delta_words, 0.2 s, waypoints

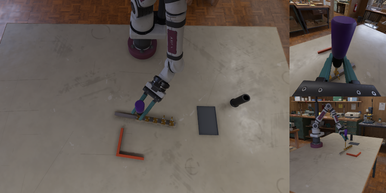R -21 615 118, -56 50 -66, -76 0 65, 29. Camera 781, 1 95 30, 100 -1 0

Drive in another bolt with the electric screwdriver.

R right 2 down 2 away 1 tipaway 0 close 29
